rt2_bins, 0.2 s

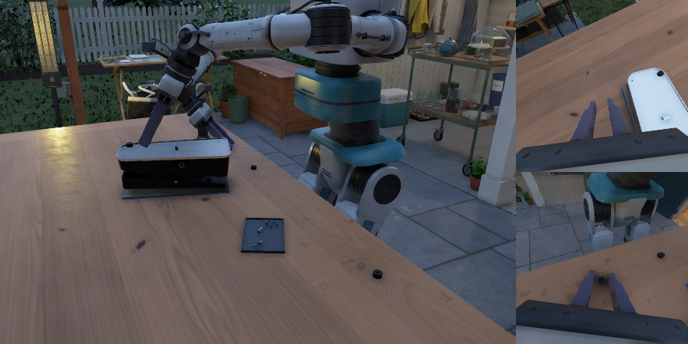R 311 -246 779, -60 30 -74, 45 89 0, 34. L 641 146 961, 47 -14 -87, -31 -95 -1, 28. Base. Camera 754 1157 1282, -34 -86 -38, -93 37 0

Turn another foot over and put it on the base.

0 128 128 128 128 128 128 255 128 128 128 128 128 128 200 128 128 128
